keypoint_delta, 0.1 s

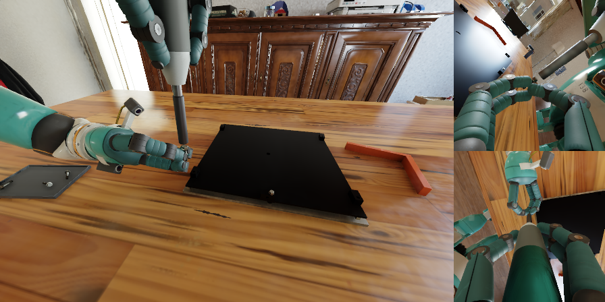R -54 1 191, -4 100 2, 32 -1 95, 24, tips 0 -22 145, 12 19 146, -12 19 147. L -57 134 190, 97 3 -23, -13 -73 -67, 0, tips 0 6 129, 12 -5 130, -12 -3 130. Base. Camera 1003, 0 54 84, 100 0 0

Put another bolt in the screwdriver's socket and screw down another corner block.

R514499498500500515474500490t500524489i500482493m500484494 L500500500t500499500i500503497m500501499 B500500500
